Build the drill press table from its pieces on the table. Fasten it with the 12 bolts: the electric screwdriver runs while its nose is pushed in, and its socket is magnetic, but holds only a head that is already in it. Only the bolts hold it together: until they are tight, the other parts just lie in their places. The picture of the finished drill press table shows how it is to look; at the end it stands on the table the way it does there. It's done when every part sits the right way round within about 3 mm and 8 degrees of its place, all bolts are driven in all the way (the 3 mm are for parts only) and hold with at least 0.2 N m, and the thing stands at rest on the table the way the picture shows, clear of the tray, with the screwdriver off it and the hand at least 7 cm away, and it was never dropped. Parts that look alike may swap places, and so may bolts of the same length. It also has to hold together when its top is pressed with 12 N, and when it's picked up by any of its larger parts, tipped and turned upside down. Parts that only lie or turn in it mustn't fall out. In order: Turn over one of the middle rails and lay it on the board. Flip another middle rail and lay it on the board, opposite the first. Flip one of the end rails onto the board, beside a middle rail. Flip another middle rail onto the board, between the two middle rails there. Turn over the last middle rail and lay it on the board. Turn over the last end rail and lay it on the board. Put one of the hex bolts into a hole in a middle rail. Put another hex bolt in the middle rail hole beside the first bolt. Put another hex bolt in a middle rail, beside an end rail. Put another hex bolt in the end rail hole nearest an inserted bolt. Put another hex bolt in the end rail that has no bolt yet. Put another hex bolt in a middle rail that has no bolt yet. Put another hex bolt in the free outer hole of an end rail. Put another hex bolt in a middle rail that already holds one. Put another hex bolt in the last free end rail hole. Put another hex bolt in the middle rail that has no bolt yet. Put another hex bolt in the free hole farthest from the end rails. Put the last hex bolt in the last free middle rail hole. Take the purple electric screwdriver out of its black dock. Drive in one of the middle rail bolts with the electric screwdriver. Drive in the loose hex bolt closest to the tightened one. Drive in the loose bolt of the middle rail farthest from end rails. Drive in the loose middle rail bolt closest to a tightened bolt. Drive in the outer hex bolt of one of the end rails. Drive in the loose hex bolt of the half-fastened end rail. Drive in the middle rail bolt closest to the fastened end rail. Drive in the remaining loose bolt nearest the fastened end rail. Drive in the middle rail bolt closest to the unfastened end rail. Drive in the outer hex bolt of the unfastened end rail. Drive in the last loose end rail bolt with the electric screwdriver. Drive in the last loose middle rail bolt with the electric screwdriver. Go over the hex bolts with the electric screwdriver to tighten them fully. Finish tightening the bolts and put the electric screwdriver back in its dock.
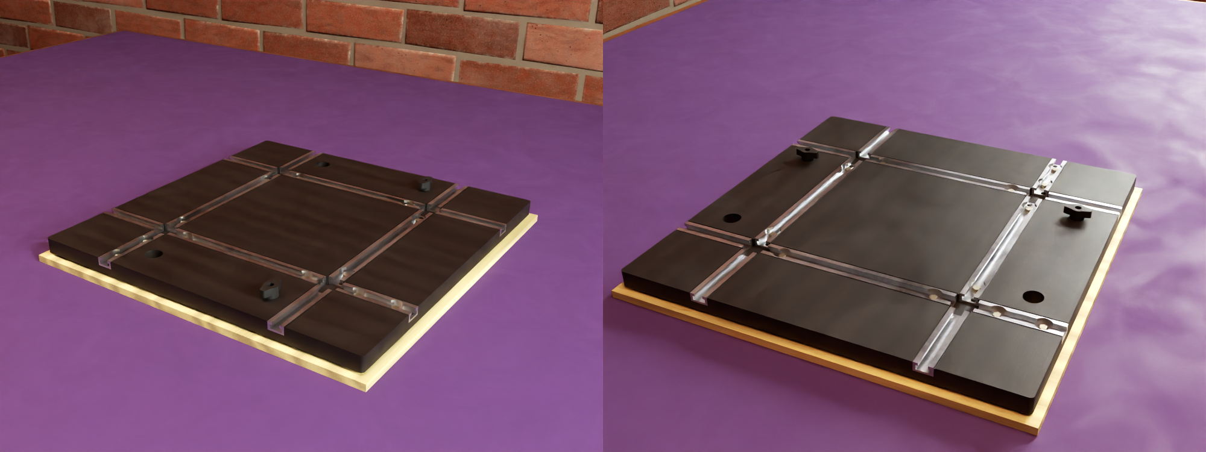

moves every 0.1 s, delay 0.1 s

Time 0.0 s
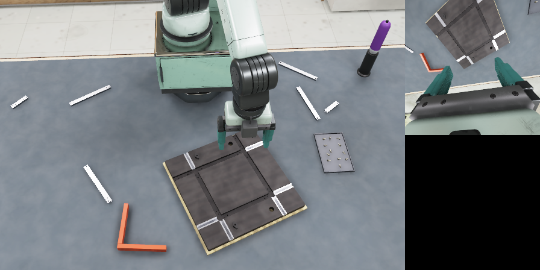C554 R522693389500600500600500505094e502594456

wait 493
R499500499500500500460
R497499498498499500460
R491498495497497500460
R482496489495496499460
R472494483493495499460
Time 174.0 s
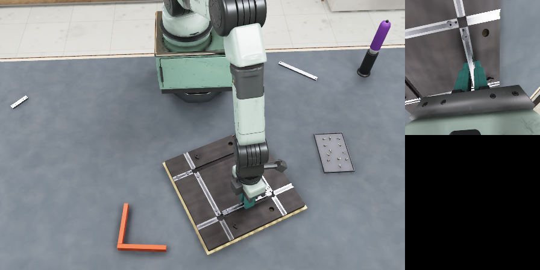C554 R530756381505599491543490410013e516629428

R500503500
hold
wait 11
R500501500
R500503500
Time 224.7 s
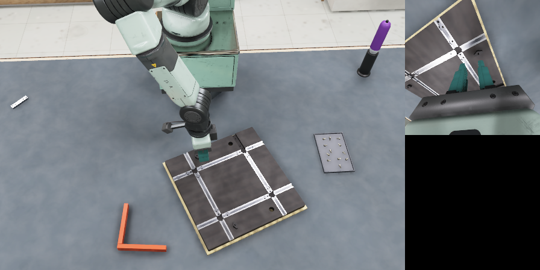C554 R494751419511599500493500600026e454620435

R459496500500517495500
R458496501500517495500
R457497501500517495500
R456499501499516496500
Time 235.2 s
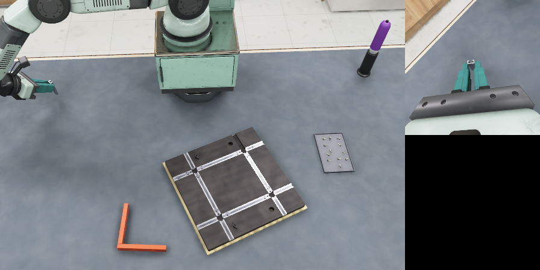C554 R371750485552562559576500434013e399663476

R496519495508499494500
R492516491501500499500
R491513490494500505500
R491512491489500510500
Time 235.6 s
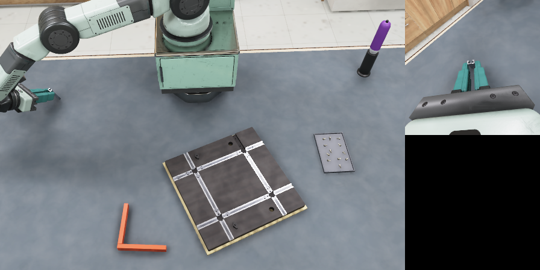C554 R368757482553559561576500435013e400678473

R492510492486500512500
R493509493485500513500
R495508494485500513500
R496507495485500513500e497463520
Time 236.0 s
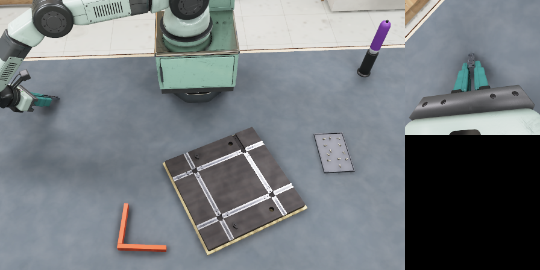C554 R365760479540578547576500435014e398662478

R496507496485500512500
R497507497485500512500
R498506497486500512500
R498504498486500512500
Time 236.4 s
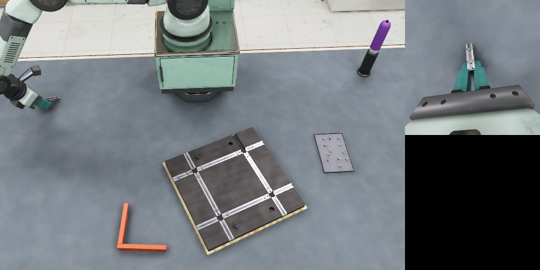C554 R364763477524592529576500435014e398649486

R498503498486500512500
R499502498486501511500
R500502498488501510500
R500502499490500508500
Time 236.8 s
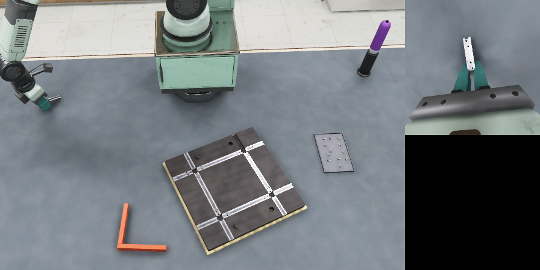C554 R363764476508599510576500435014e400640494

R500502500492500506500
R499501501494500505500
R499501500496500504500
R499501500498500502514
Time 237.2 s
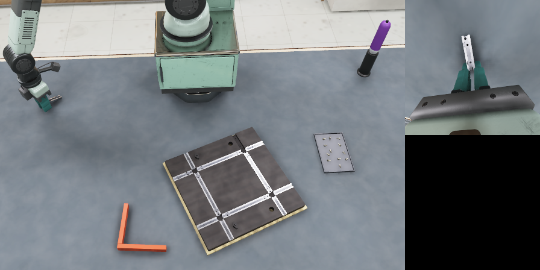C554 R363765476501600501576500435013e400637498

hold
R500500500
hold
R501499501
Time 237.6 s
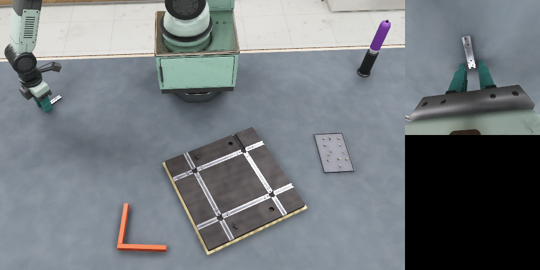C554 R363765476500600500576500435027e400637498

R504498504
R507497508
R510495512
R512494514
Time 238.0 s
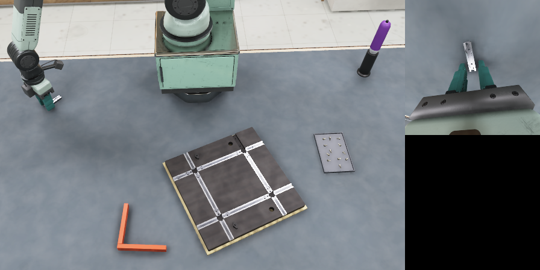C554 R366764479500600500576500435027e401634500

R509495511
R505497507
hold
hold
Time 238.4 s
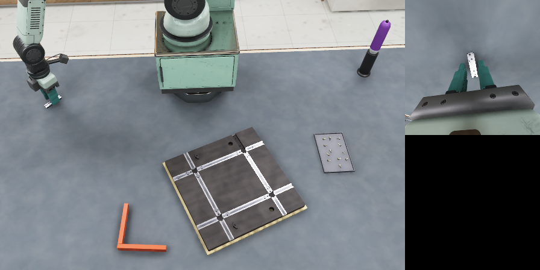C554 R369762483500600500576500435027e403632502

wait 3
R501500500
hold
R500500500
hold
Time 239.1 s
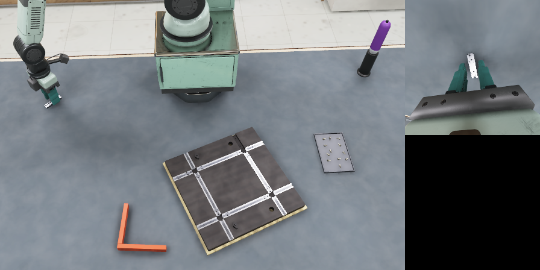C554 R369762483500600500576500435027e403632502

R500500500500500500503
R500502500
R499503499500500500496
R499504499500501500500
R500504499
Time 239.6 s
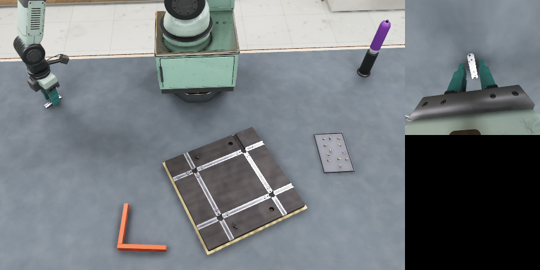C554 R368763483500600500576500435030e402633501

R500503499
R500502499
hold
hold
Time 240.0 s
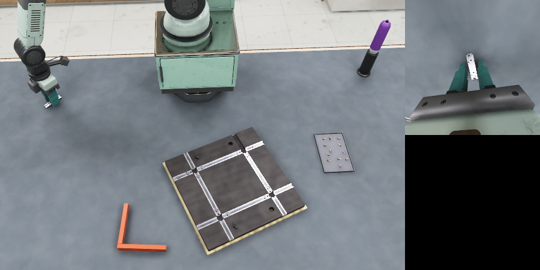C554 R368764482500600500575500434026e402634501

R499500501500500500474
hold
R500500500
hold
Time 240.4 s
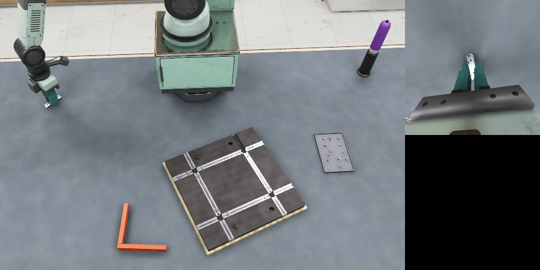C554 R368764482500600500575500434013e402634501

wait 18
R500496500
R501490500
R505482495500498500500
R512477489500494500500
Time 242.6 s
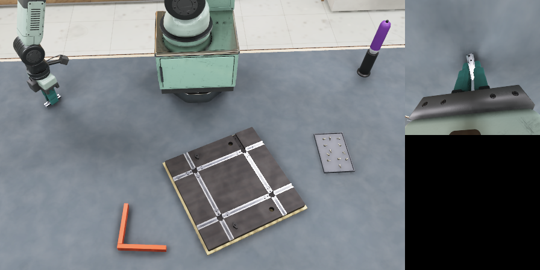C554 R369761482500600500575500434013e403630501

R523478481501491501500
R534483473501489501500
R541487469501488501500
R543491470501489500500
